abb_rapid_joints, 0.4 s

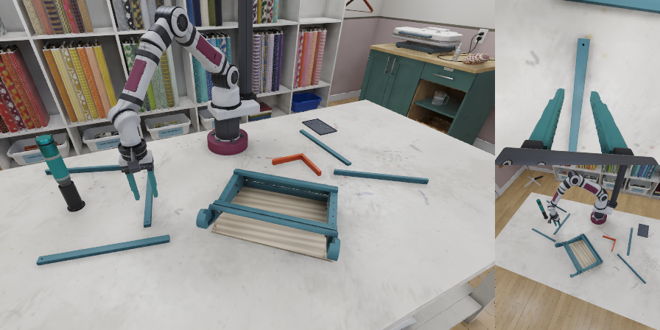R joints 54 44 94 -13 49 123, 256 -355 51, -1 1 -100, -17 -99 -1, 40. Camera 926 -336 564, -75 35 -56, 42 91 0
MoveAbsJ [54.3,44.4,94.0,-12.9,48.9,122.8], vmax, fine, tool0;
g_MoveTo 40.0;

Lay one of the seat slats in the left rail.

MoveAbsJ [53.1,46.1,90.5,-12.9,50.4,123.2], vmax, fine, tool0;
